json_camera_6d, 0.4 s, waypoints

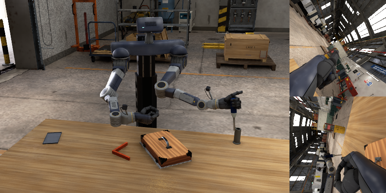R 65 67 1676, 68 -54 50, 73 56 -40, 0, tips 17 40 106, 20 51 107, 7 45 63, -10 43 56, -22 42 51. L 545 30 1692, 39 10 -91, -90 25 -36, 0, tips 55 -100 78, 23 -32 66, 5 -33 71, -11 -31 70, -29 -45 76. Base. Camera 946, -1 -93 -35
{"right": {"position": [0.065, 0.067, 1.676], "rotation": [0.067, -0.634, -0.770, 0.729, 0.558, -0.396], "gripper": 0.000, "thumb": [0.017, 0.040, 0.106], "index": [0.020, 0.051, 0.107], "middle": [0.007, 0.045, 0.063], "ring": [-0.010, 0.043, 0.056], "little": [-0.022, 0.042, 0.051]}, "left": {"position": [0.545, 0.030, 1.692], "rotation": [-0.193, -0.962, -0.191, -0.899, 0.251, -0.360], "gripper": 0.000, "thumb": [0.055, -0.100, 0.078], "index": [0.023, -0.032, 0.066], "middle": [0.005, -0.033, 0.071], "ring": [-0.011, -0.031, 0.070], "little": [-0.029, -0.045, 0.076]}, "base": [0.000, 0.000, 0.000]}

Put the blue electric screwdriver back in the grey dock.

{"right": {"position": [0.065, 0.067, 1.676], "rotation": [0.067, -0.635, -0.770, 0.729, 0.558, -0.396], "gripper": 0.000, "thumb": [0.018, 0.044, 0.104], "index": [0.020, 0.048, 0.105], "middle": [0.007, 0.045, 0.063], "ring": [-0.010, 0.043, 0.056], "little": [-0.022, 0.042, 0.051]}, "left": {"position": [0.612, 0.016, 1.721], "rotation": [-0.127, -0.920, -0.370, -0.812, 0.311, -0.495], "gripper": 0.000, "thumb": [0.055, -0.099, 0.078], "index": [0.022, -0.035, 0.062], "middle": [0.005, -0.036, 0.063], "ring": [-0.012, -0.034, 0.064], "little": [-0.029, -0.045, 0.074]}, "base": [0.000, 0.000, 0.000]}
